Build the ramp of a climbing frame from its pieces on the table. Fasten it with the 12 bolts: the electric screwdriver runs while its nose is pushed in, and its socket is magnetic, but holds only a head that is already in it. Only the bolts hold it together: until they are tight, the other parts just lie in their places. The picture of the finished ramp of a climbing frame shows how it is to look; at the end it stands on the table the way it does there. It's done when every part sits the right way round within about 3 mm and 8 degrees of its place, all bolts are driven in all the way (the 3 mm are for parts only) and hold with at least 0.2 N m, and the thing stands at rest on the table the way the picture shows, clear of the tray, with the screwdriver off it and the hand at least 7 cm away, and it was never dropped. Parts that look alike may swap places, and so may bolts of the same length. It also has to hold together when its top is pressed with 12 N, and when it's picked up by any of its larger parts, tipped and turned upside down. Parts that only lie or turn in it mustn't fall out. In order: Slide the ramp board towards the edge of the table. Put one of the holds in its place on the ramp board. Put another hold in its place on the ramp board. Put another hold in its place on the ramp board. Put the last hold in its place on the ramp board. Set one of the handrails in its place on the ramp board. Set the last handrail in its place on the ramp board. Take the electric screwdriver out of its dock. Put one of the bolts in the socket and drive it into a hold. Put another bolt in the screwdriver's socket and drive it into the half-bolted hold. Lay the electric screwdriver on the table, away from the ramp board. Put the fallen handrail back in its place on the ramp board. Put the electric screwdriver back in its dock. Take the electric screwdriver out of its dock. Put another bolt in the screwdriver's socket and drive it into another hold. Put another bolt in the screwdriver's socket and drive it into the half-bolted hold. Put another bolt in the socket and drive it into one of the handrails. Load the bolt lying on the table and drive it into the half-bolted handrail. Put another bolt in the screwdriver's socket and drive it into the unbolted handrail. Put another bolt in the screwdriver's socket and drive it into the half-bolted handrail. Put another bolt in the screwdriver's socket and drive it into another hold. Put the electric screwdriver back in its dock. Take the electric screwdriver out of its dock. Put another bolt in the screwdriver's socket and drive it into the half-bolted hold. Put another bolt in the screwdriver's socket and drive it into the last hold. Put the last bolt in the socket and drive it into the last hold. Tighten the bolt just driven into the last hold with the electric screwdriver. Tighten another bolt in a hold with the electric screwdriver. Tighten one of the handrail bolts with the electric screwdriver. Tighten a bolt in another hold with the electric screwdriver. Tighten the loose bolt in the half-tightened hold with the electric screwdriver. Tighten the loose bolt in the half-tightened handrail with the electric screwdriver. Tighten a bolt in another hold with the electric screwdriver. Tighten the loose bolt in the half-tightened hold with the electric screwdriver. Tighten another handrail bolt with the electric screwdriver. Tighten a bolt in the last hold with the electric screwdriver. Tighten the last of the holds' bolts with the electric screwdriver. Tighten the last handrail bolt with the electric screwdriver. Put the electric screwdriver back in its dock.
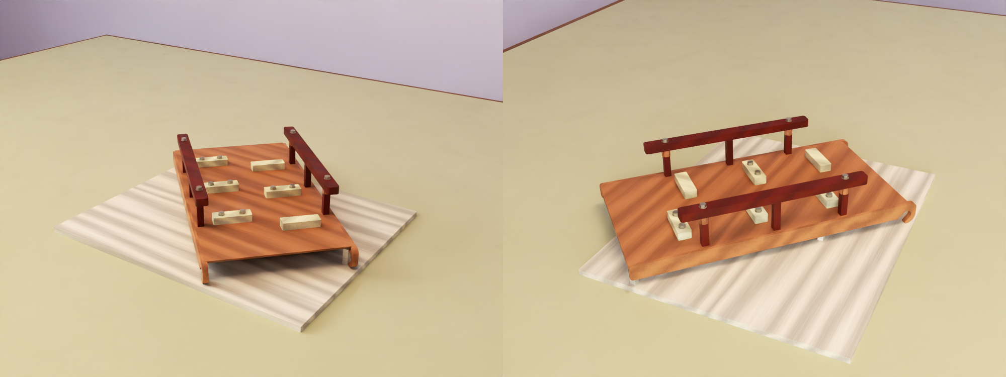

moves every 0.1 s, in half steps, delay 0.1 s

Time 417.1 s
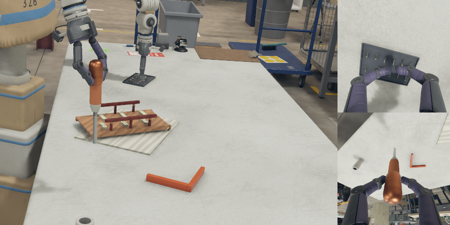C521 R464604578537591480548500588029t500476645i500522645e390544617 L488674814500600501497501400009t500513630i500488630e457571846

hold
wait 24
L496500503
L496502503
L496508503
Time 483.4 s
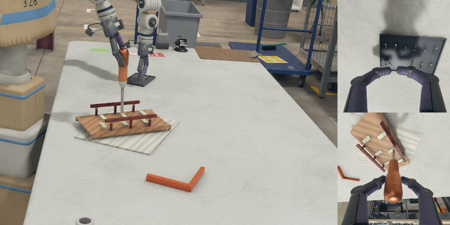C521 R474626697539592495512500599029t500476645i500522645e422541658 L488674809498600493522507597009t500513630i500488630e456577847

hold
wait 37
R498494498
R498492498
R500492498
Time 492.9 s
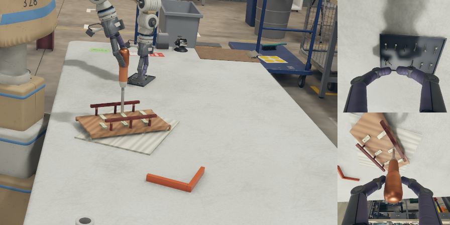C521 R474626697539592495512500599029t500476645i500522645e422541658 L488674809498600493522507597009t500513630i500488630e456577847

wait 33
R496496499
R496492499
R495492497
hold
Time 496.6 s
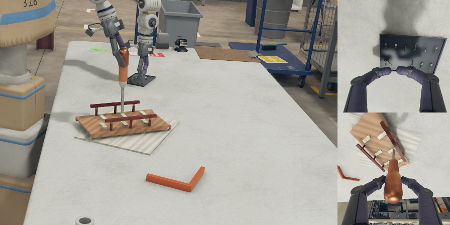C521 R474626697539592495512500599029t500476645i500522645e422541658 L488674809498600493522507597009t500513630i500488630e456577847

R495496497
hold
R496498499
R496498499
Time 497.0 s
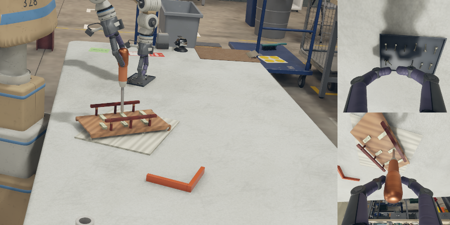C521 R474626697539592495512500599029t500476645i500522645e422541657 L488674809498600493522507597009t500513630i500488630e456577847

R496498499
R496498499
hold
hold
R498498498
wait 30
R498494498
hold
R496492499
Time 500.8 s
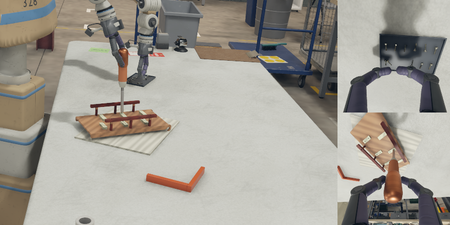C521 R473626697539592495512500599029t500476645i500522645e422541657 L488674809498600493522507597009t500513630i500488630e456577847

hold
hold
R496498501
hold
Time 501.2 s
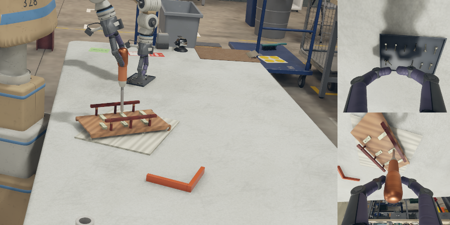C521 R473626697539592495512500599029t500476645i500522645e422541657 L488674809498600493522507597009t500513630i500488630e456577847

R498500500
hold
R498498498
R496498499
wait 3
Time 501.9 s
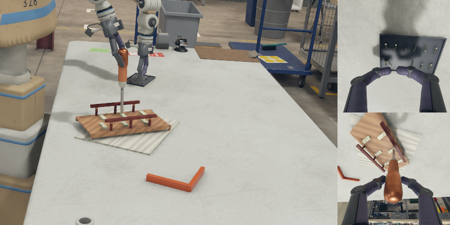C521 R473627697539592495512500599029t500476645i500522645e422541658 L488674809498600493522507597009t500513630i500488630e456577847

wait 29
R497502496
R497504496
R496506499
R496508501
hold
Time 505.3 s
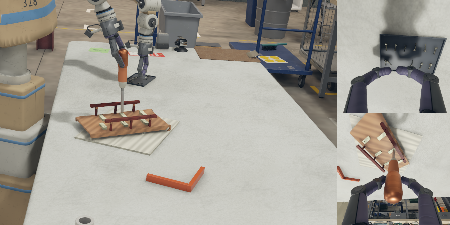C521 R473627697540592495512500599029t500476645i500522645e422541657 L488674809498600493522507597009t500513630i500488630e456577847

hold
R497504496
hold
hold
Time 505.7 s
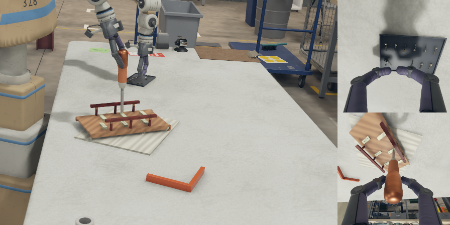C521 R473628697540592495512500599029t500476645i500522645e422542658 L488674809498600493522507597009t500513630i500488630e456577847

R498504498
hold
hold
hold
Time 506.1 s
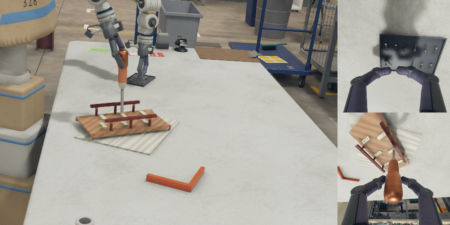C521 R473628697540592495512500599029t500476645i500522645e422542658 L488674809498600493522507597009t500513630i500488630e456577847

hold
R495504497
hold
hold
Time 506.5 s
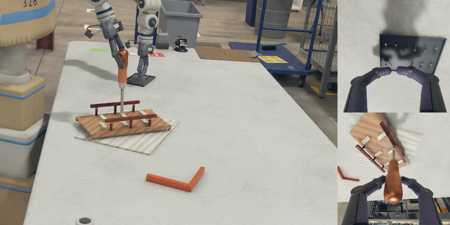C521 R473628697540592495512500599029t500476645i500521645e422542658 L488674809498600493522507597009t500513630i500488630e456577847

R498504498
hold
R498506498
hold
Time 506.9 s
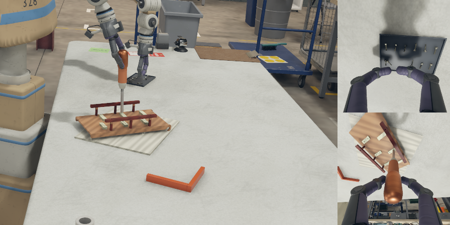C521 R473628697540592495512500599029t500476645i500521645e422542658 L488674809498600493522507597009t500513630i500488630e456577847

hold
R496500499
R496494499
R498494498
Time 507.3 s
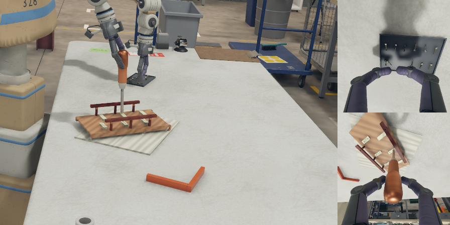C521 R473628697540592495512500599029t500476645i500521645e422542658 L488674809498600493522507597009t500513630i500488630e456577847

hold
hold
hold
hold
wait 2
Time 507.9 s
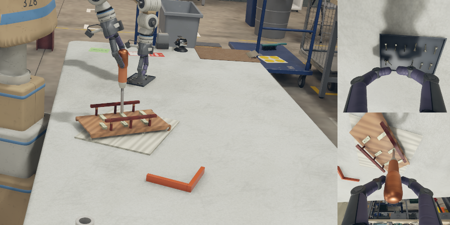C521 R473627697539592495512500599029t500476645i500521645e422542658 L488674809498600493522507597009t500513630i500488630e456577847

hold
R496498499
R496478499
R495452497e488470500
R498448498
hold
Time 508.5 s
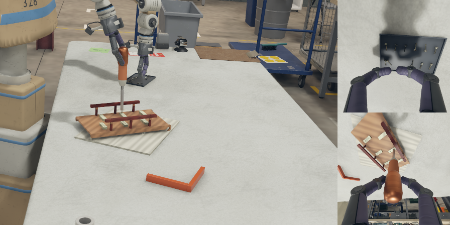C521 R473625697539592495512500599029t500476645i500521645e421539657 L488674809498600493522507597009t500513630i500488630e456577847

R498492498
hold
hold
hold
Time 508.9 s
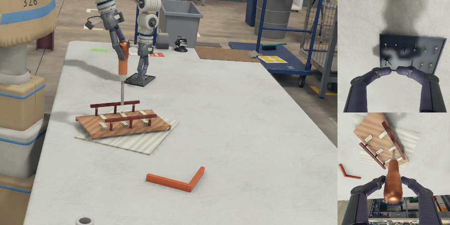C521 R473620697539592495512500599029t500476645i500521645e420537657 L488674809498600493522507597009t500513630i500488630e456577847

hold
R496496499
hold
hold
hold
hold
hold
hold
hold
hold
hold
hold
hold
hold
hold
hold
hold
hold
hold
hold
hold
hold
hold
hold
hold
hold
hold
hold
hold
hold
hold
hold
hold
hold
hold
hold
hold
hold
hold
hold
hold
hold
Rt500524490
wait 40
L496496501502502498500
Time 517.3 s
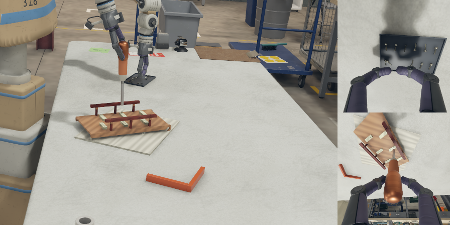C521 R473620697539592495512500599029t500476645i500521645e420537657 L488674809498600493522507597009t500513630i500488630e456577847

hold
L489496508502508500500
L483498516504516499500
L474498525506524497500
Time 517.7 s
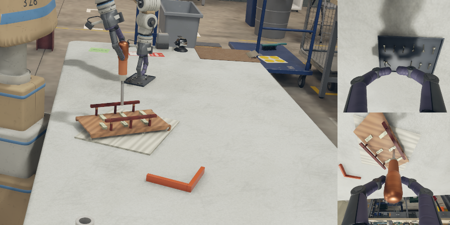C521 R473620697539592495512500599029t500476645i500521645e420537657 L487674810498600494526506596009t500513630i500488630e456577847

L469500530507528497500
L471498528508526499500
L475498521506522499500
L484496513504514499500
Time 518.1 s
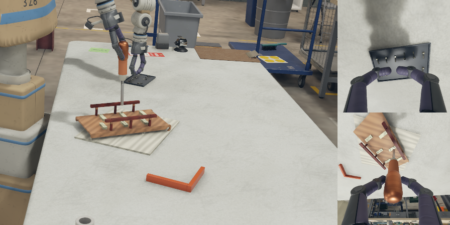C521 R473620697539592495512500599029t500476645i500521645e420537657 L482675816500600498542502591009t500513630i500488630e454576851

L491496506502506500500
hold
hold
hold
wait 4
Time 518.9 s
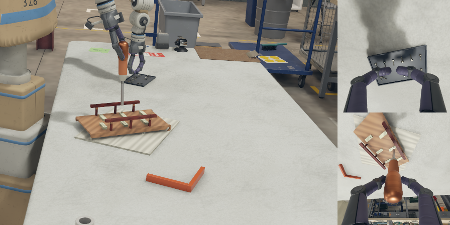C521 R473620697539592495512500599029t500476645i500522645e420537657 L481675818500600500547500588009t500513630i500488630e453575853

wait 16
Ri500468485
hold
hold
hold
hold
hold
hold
hold
hold
L496502499
L496510499500496500500
L496520499500492500500
L498526498500488500500
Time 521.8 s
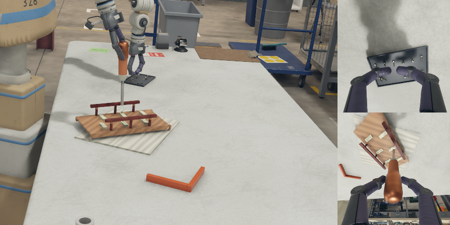C521 R473620697539592495512500599029t500476645i500522645e420537657 L480676818500600500546500589009t500513630i500488630e453576853

L498524498500490498500
L498520498500492498500
L498512498500494500500
L498508498t500499500i500501501
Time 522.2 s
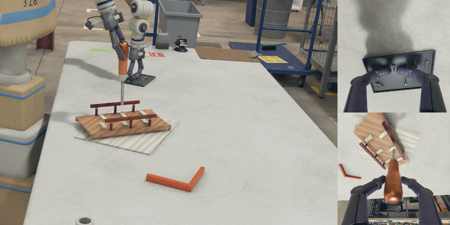C521 R473620697539592495512500599029t500476645i500522645e420537657 L481682818500600500540500592009t500513630i500488630e453579852

hold
L496504499t500498500i500502500
Lt500496499i500505498
Lt500495498i500507497
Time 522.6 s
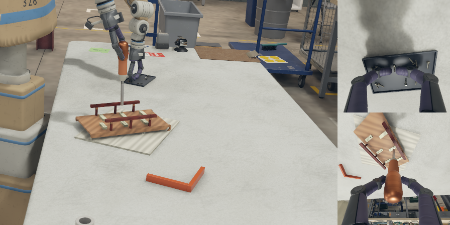C521 R473620697539592495512500599029t500476645i500522645e420537657 L481682817500600500539500592006t500511629i500489629e453580851

L496504501t500494497i500510495
L496504501t500495498i500508496
Lt500495498
L496506501t500494497i500509496
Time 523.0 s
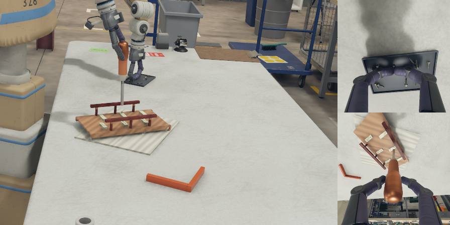C521 R473620697539592495512500599029t500476645i500522645e420537657 L481682817500600499539501592000t500508628i500493627e453580851

hold
Lt500494497
Li500510495
hold
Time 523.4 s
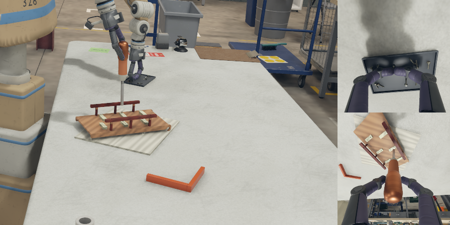C521 R473620697539592495512500599029t500476645i500522645e420537657 L481682817500600499539501592000t500508628i500494628e453580851

R498494500 L496504501
R498492500 L496500501
R498484500 L496496501
R496472499 L496490501
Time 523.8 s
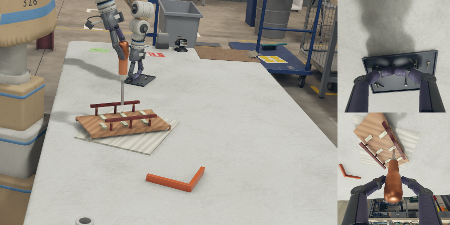C521 R473620697539592495512500599029t500476645i500522645e420537658 L481682817499600499539501592000t500508628i500494628e453580851

R494462501504498499500 L496486501
R493456505508496499500 L498486498
R494464511514494497500 L497478493502496500500i500510493
R495476517517490495500 L495466487502488500500
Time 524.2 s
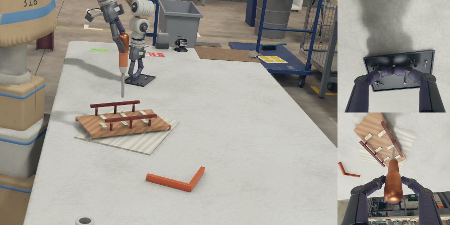C521 R473613698540592499510497599029t500476645i500522645e418534656 L481680818500600500539500592000t500507628i500494629e453579852

R494490522523488494500 L496460468500466500500
R494498522527486491500 L498464447498440502500
R494502523529486490500 L499474431500416510500
R495506525529486490500 L499480419498400521500
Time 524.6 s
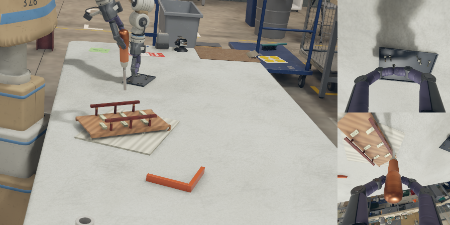C521 R473612703544588517501480598029t500476645i500522645e416536647 L480674810499600499510501599000t500507628i500494629e454577850

R493508530528486489500e489542451 L500488416493390530500e527514438
R494510532528486487500 L501492418486388535500
R492512532528486487500 L500494423478388537500t500496499i500508495
R492512532530486486500 L495494422472386536500t500498501i500504498
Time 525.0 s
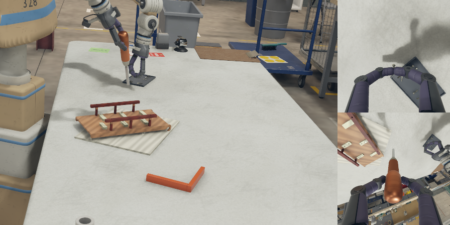C521 R472614710548579538490462592029t500476645i500522645e414545638 L480672793482597486437500578000t500507628i500494629e459580839

R494516532530488484500 L496496423468396533500t500499501i500503498
R496520533528488485500 L498494423463406531500
R498522533524490485500 L502494424460432526500i500504497
R498524533520492488500 L502494424458456524500t500498499i500505496
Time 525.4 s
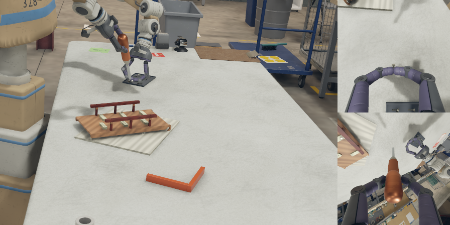C521 R472618717551565556477447582029t500476645i500522645e412558630 L480671776482586452402491520000t500507629i500494629e455590843

R500530533517494491500 L501494429459474520500i500506496
R502532530e510542512 L501494439466486515500t500497499i500507496
R501528526506500497500 L500496457475494509500i500508495
R500520520 L499496474485496505500t500496498
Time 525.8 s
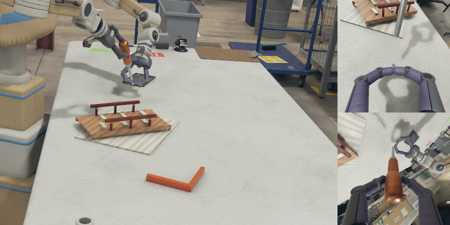C521 R473624724552557563472441576029t500476645i500522645e413569630 L480670761481568429402480507000t500507629i500494630e452598842

R498516511 Lt500495498i500510494
Li500510493
R498498500 L496496501t500498500i500506496
Li500505496
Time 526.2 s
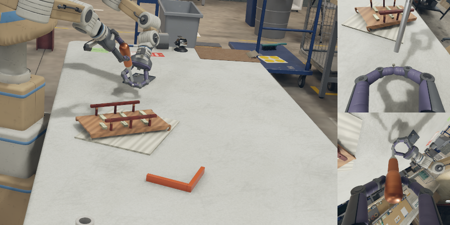C521 R473627726553556564472441576029t500476645i500522645e414573632 L480670759481565426402479507000t500506629i500494630e452599839

hold
hold
hold
Lt500499500
L498496498
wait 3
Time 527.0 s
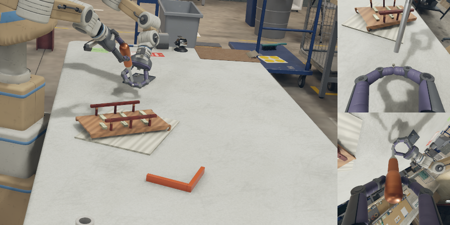C521 R473627726553556564472441576029t500476645i500521645e414573632 L480670759481565426402479507000t500506629i500494630e452599840

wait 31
Ri500467484
hold
hold
hold
hold
hold
hold
hold
hold
hold
hold
hold
hold
hold
hold
hold
hold
hold
hold
hold
hold
hold
hold
hold
hold
hold
hold
hold
hold
L497494496
L497490493
L497484486
L497480482
L497480482
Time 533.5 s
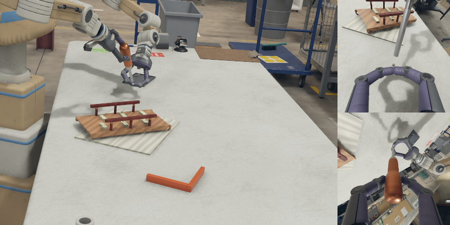C521 R473627726553556564472441576029t500476645i500521645e414573632 L480668757481565426402479507000t500506629i500494630e452599839

L495482487
L496486491
L495490495
L495492497
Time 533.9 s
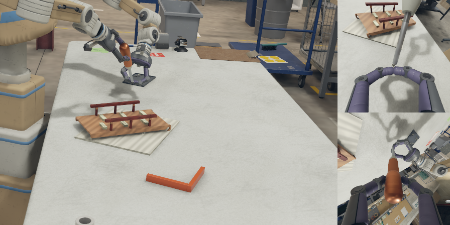C521 R473627726553556564472441576029t500476645i500521645e414573632 L480665755481565426402479507000t500506629i500494630e453598839

hold
hold
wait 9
L498496498500502498500
L498496498499504496500
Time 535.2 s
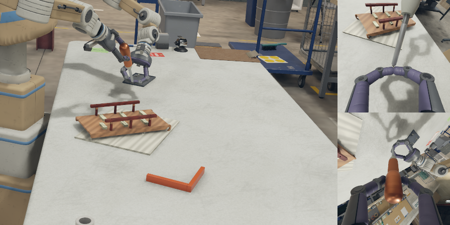C521 R473627726553556564472441576029t500476645i500521645e414573632 L480665755481565426402479507000t500506629i500494630e452598839

L498496498499508492500
L498496498495510487500i500506496
L498496498495514483500
L498498500497514482500
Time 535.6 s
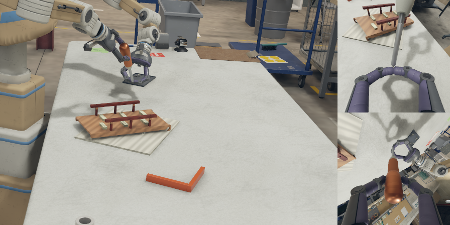C521 R473627726553556564472441576029t500476645i500522645e414573632 L480665755481564426402485512000t500506629i500494630e453598839

L498496500497514482500
L498496500497514484500
L498496498496510489500
L498496498497506493500
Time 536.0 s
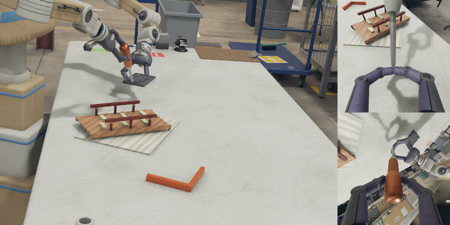C521 R473627726553556564472441576029t500476645i500522645e414573632 L480665755481565426403498523000t500506629i500494630e453597839

hold
hold
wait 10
R498496500500502502500
R498496500501506506500
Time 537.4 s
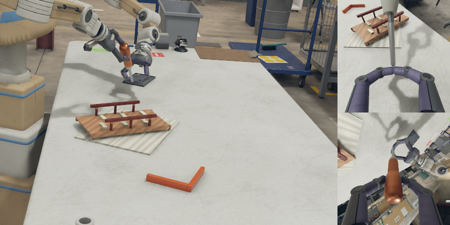C521 R473627726553556564472441576029t500476645i500522645e414573632 L480665755481564426403500525000t500506629i500494630e453597839

R500496500503514516500
R502494502505524526500
R504494501506532531500
R506494501507534535500
